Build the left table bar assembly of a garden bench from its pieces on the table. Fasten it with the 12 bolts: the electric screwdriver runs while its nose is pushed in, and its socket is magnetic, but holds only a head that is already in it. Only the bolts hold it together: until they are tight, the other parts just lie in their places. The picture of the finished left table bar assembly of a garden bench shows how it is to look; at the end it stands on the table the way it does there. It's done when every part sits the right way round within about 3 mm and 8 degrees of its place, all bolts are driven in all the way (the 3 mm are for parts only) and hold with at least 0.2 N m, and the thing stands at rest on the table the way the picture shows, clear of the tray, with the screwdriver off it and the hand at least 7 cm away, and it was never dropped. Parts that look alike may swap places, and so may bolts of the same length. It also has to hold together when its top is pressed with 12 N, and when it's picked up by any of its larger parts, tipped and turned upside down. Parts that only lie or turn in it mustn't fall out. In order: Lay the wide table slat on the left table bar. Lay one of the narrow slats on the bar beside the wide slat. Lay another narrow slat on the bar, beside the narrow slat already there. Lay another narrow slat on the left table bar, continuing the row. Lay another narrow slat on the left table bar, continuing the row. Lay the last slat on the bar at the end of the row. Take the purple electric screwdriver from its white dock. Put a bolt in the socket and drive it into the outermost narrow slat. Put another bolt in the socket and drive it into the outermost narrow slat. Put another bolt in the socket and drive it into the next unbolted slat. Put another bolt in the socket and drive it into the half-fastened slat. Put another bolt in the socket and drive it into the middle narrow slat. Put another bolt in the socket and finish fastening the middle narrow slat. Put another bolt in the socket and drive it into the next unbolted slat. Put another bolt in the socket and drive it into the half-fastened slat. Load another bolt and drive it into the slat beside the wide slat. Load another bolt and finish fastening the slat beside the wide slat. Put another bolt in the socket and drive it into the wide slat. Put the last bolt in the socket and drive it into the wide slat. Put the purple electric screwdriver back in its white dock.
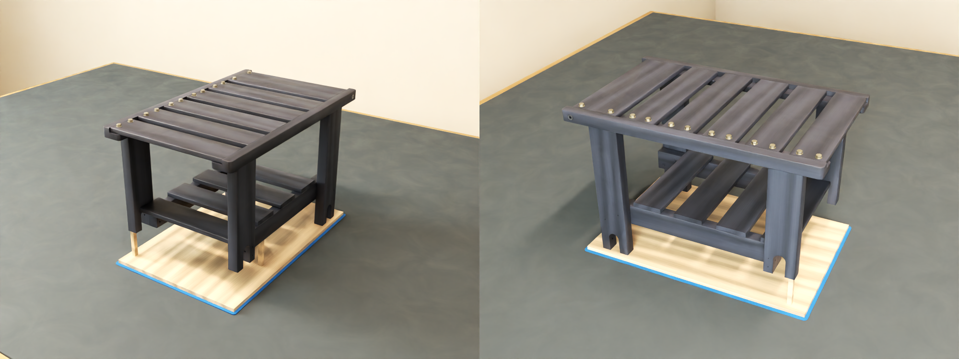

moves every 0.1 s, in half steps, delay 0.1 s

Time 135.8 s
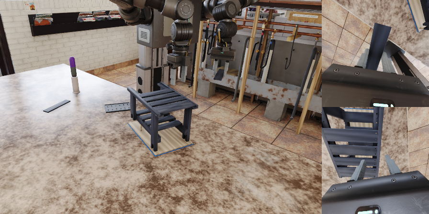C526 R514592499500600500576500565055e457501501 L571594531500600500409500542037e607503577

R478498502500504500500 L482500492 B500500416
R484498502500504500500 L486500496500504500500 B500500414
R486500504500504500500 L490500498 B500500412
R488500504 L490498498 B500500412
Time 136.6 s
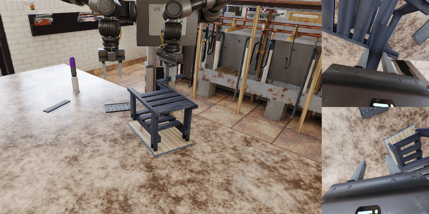C526 R443592516500600501598500518055e394502545 L508594516500600500442500581037e562503539

R516498494 L514500500500498500500 B500500428
R518500492500496500500e520492490 L518498498500496500500 B500500432
R522500488500494500500 L522498498500494500500 B500500439
R524498484500494500500 L528500498500494500500 B500500446
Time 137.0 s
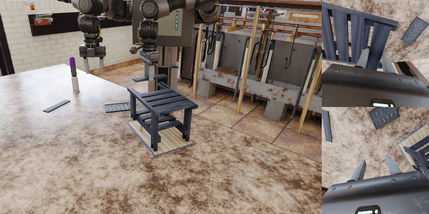C526 R422592529500600501600500501055e380501567 L487594518500600500457500590037e544503530

R528498482500494500500 L530500496500494500500 B500500454
R530500478500494502500 L532500494500492500500 B500500462
R532500476500492502500 L534500494500492500500 B500500470
R532500474500492500500 L536500492500492500500 B500500480
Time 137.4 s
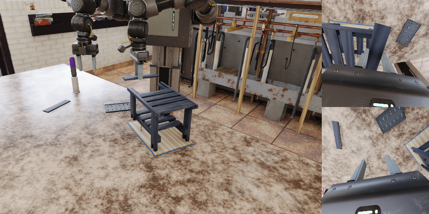C526 R415592535500600501600500494055e377501577 L478594520500600500463500593037e536503524

R534500472500492500500 L540500490500492500500 B500500488
R536500472500492500500 L540498490500492500500
R532498474500492500500 L536500492500492500500
R524498480500494500500 L528500496500494500500
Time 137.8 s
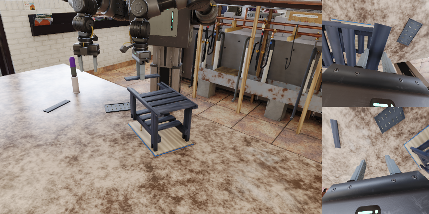C526 R419592532500600501600500497055e380501575 L482593519500600500460500592037e539502522

R514500488500496500500 L518500498500496500500
R506500496
R502500500
hold
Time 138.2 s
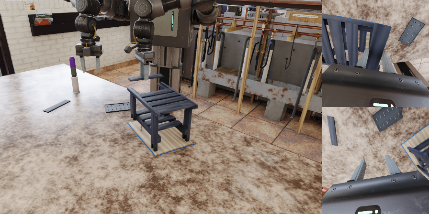C526 R421592530500600501600500499055e383501572 L485594518500600500458500591037e543502521

hold
R500500500
hold
hold
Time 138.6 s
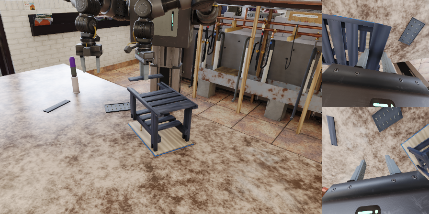C526 R421592530500600501600500499055e383501572 L485594518500600500458500591037e543502521

hold
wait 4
R492506504500494500500
R480514510500484500500
R462530518500466500500
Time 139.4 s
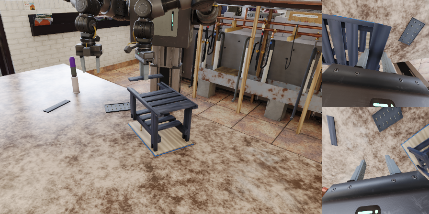C526 R420592530500600501600500502055e382502573 L485594518500600500458500591037e543502521

R446540525500450500500
R434548531500436500500
R432546533500426500500e456518538
R436544529500422500500
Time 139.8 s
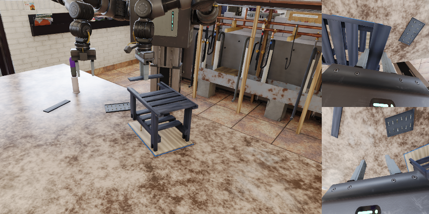C526 R410600536500600501593500537055e374506579 L485594518500600500458500591037e543502521

R442540527500420500500
R444540525500420500500e462534536
R444540525498422500500
R442542523498420500500e464540538
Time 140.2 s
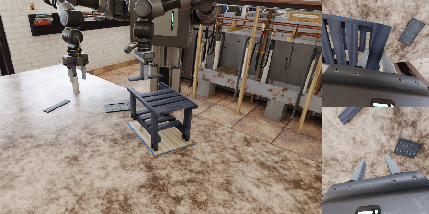C526 R398609541500600501560499580055e367512586 L485594518500600500458500591037e543503521

R444540523500420500500
R448538524500422500500e472534534
R450536524500422500500e472538536
R448538524500420500500
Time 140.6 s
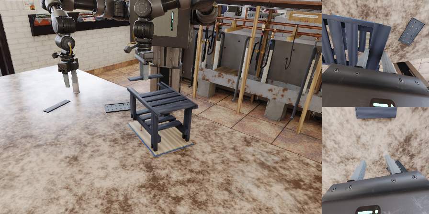C526 R387617546500600501511499599055e361518593 L485594518500600500458500591037e543503521

R446540523500420500500
R444544523498420500500e478534534
R442544525498420500500
R438546527498420500500e480536538
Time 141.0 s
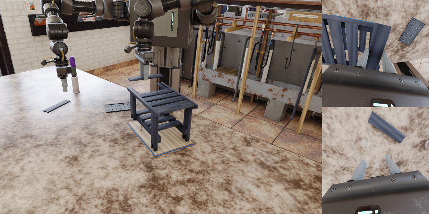C526 R377625551501600501458500591055e357524600 L485593518500600500458500591037e543502520

R434550529498422502500
R434548527498428500500
R438546527500436500500e488530530
R452534522500456500500
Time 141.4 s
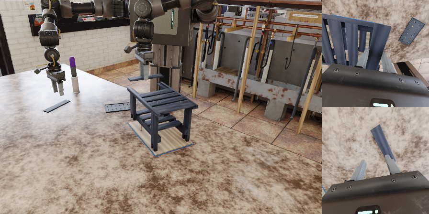C526 R364635557501600501419500558055e354530606 L485594518500600500458500591037e542502520

R466522516500472502500
R484506506e496508512
Le500500500
R502500502500500500500e498506506
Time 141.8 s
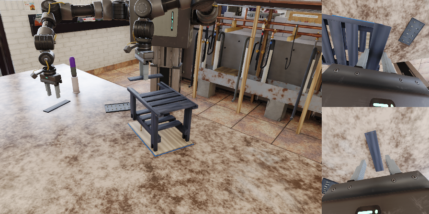C526 R358639559500600501410500543055e353533608 L485594518500600500458500591037e543503521

R500496498 Le498492498
Re500508504
hold
hold
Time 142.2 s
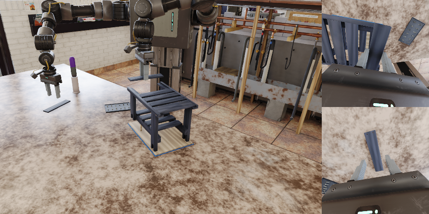C526 R358638559500600500410500543055e353533609 L485593518500600500458500591037e543502521

hold
hold
hold
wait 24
L506506498
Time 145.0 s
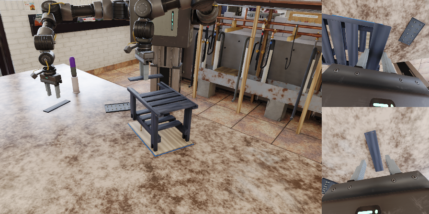C526 R358639559500600500410500543055e353533609 L485594518500600500458500591037e543502521

L512514494500498498500
L518522490502496498500
L520526486502494496500
L524530484502494496500
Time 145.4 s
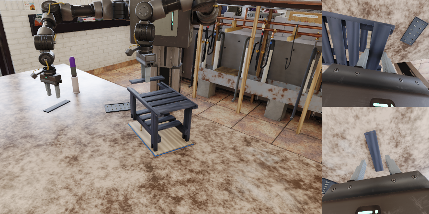C526 R358639559500600501410500543055e353533609 L488597516501600501456500590037e544505520

L526532486502494496500
L522530488502494498500
L518524488502496498500
L510516490
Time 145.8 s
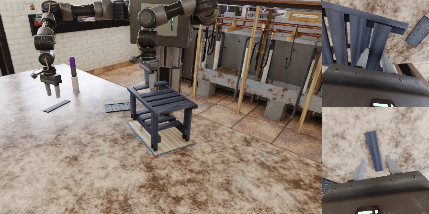C526 R358638559500600501410500543055e353533609 L492603514504600502453500588037e546509518

L502512494
L496508498
L494508498
L494506498
